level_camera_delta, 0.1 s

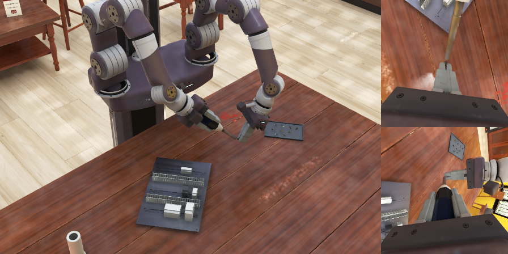R 77 1018 1250, 68 70 21, 67 -71 21, 33. L 191 1117 1290, -39 91 -13, -29 1 96, 2. Base. Camera 1218, 0 64 77, 100 -1 0

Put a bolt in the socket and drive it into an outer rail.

R504503501500500500468 L500500500500500500499 B500500500
